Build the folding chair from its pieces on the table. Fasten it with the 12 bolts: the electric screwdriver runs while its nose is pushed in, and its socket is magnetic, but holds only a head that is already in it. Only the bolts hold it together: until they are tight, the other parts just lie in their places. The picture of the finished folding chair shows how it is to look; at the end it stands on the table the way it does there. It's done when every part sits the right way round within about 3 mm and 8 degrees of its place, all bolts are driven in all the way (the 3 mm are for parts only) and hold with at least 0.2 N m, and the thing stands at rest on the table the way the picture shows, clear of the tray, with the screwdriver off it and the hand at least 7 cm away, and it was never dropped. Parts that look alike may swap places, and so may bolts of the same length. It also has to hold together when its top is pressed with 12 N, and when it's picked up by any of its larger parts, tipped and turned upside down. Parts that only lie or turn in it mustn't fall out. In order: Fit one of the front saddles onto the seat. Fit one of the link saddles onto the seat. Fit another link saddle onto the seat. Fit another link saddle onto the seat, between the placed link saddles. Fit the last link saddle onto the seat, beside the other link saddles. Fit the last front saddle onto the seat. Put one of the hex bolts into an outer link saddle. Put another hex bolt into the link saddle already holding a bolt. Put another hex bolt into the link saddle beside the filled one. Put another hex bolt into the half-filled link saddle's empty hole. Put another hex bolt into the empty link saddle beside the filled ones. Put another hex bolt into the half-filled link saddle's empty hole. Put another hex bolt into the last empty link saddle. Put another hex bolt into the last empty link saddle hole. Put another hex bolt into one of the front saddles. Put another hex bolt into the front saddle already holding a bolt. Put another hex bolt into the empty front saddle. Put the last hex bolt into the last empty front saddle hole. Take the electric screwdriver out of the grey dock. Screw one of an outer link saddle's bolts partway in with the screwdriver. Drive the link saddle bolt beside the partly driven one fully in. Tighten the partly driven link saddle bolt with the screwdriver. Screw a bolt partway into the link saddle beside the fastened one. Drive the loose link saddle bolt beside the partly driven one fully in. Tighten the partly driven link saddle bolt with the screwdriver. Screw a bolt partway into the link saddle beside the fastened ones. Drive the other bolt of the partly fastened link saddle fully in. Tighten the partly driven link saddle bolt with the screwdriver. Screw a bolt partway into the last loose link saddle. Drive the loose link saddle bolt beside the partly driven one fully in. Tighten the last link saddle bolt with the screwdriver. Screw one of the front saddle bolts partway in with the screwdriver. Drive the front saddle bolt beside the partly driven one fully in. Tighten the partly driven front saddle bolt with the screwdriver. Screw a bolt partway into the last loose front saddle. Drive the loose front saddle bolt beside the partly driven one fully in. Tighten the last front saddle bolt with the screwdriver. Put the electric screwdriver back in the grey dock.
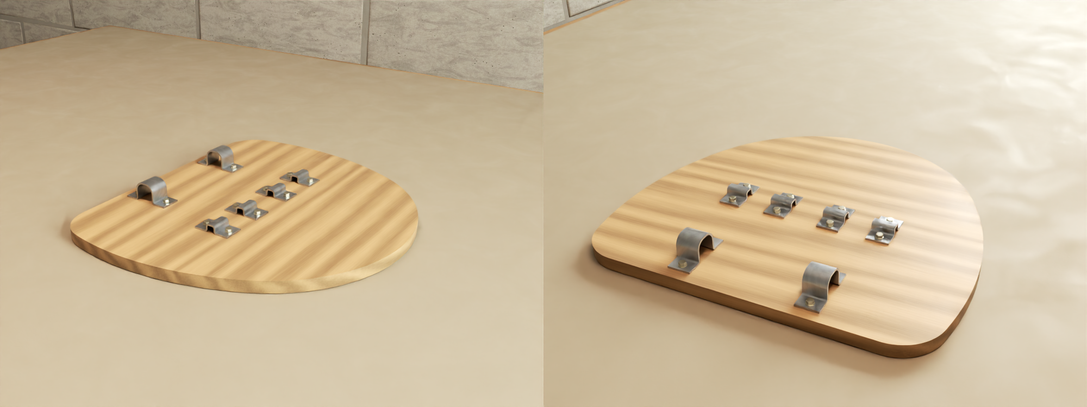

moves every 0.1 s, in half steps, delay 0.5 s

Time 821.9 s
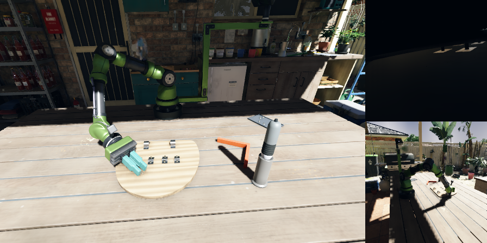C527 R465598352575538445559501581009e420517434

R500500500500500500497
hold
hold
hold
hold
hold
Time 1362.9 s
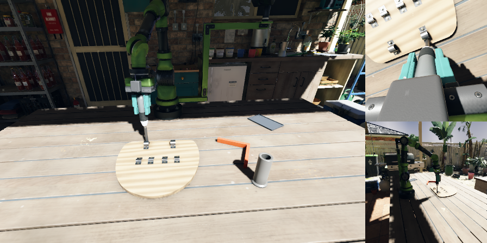C527 R460566395497599484402500518032e475473471

hold
R500508500500502500500
hold
hold
hold
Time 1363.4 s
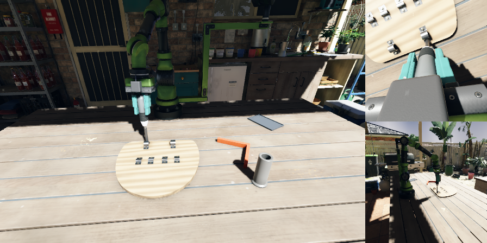C527 R460567395498599484402500517032e475473471

hold
hold
hold
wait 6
R502504501500498500500
R502500501500496500500
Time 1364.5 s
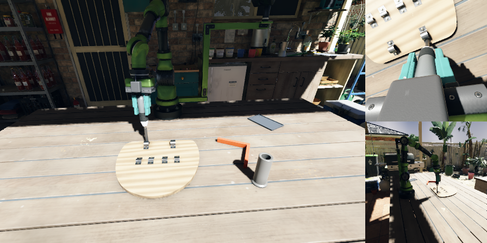C527 R460567395497599484402500518032e475473471

R500496500500494500500
R500494500500494500500
R500492500500494500500
R500488500500494500500
R500484500
R500486500500498500500
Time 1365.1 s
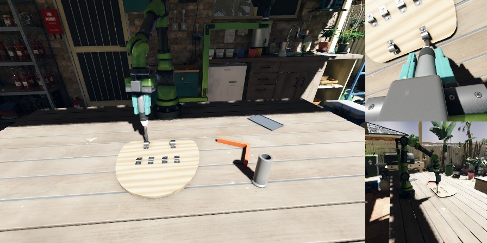C527 R460566395498599484401500515032e475473472

R500490500
hold
hold
hold
hold
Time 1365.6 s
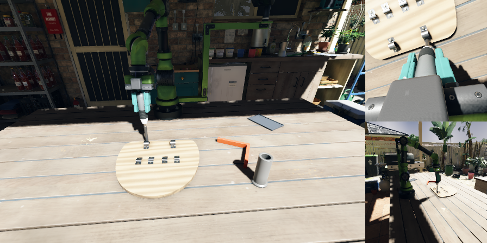C527 R460564396498599484401500511032e476473473

hold
R500496500
R500494500
R500488500
R500480500
R501478490500502500500
R501484472500506500500
R500492457500510500500
R501502456500510500500
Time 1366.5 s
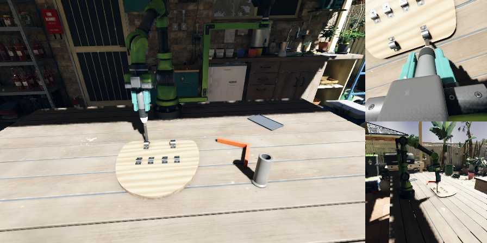C527 R460562396498599484401500511032e476473474

R501510466500506500500
R500516482
R501516496
R502514501
R499508502
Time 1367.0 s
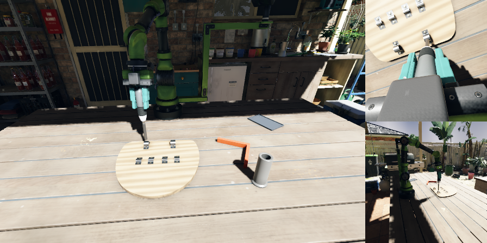C527 R460559389497599485401500516032e475473467

hold
hold
R500498500
hold
hold
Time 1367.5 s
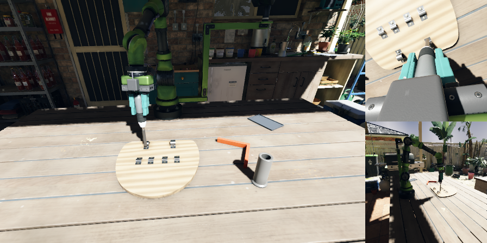C527 R460563386497599485402500518032e475473464

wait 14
R502500501
R503504503
R502506504
R500506503
R499506502
R500504500
hold
R503502500
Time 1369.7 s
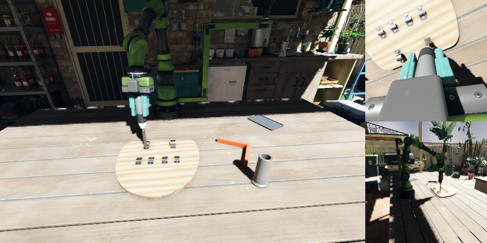C527 R461564386497599484402500518032e475473464

hold
R503500503
hold
R497500503
hold
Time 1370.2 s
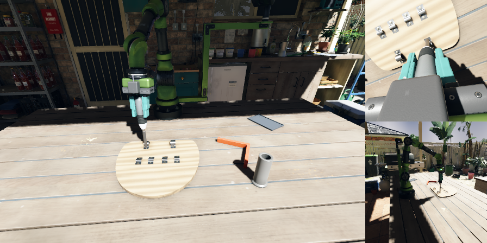C527 R461565386497599485402500518032e475473464

R496502499502502501500
R497500497
hold
R501500498
hold
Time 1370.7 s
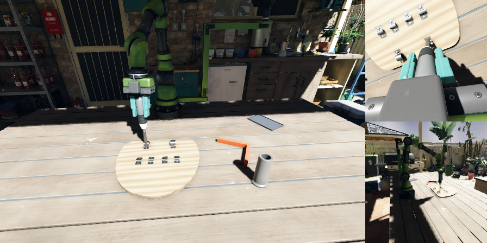C527 R461565387497599484402500518032e475473464

R503500500
hold
hold
hold
hold
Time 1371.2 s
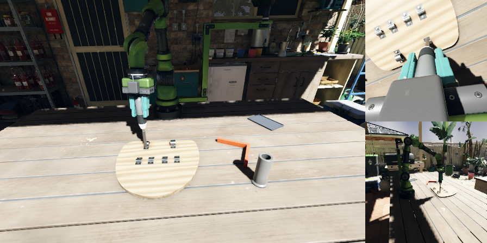C527 R460565386496599485402499519032e475474463

hold
hold
R500504500
R500506500
R500508500
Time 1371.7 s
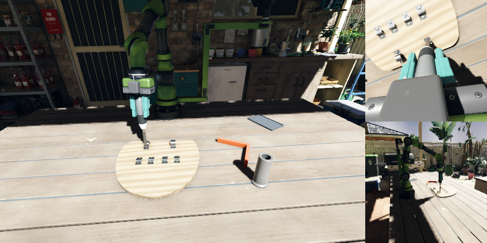C527 R461565386496599485402499519032e475473464

hold
hold
R499506502
R499508502
hold
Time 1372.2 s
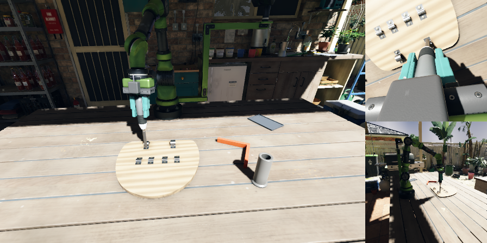C527 R461565386496599485402499519032e475474463

R499506502
R499508502
hold
hold
hold
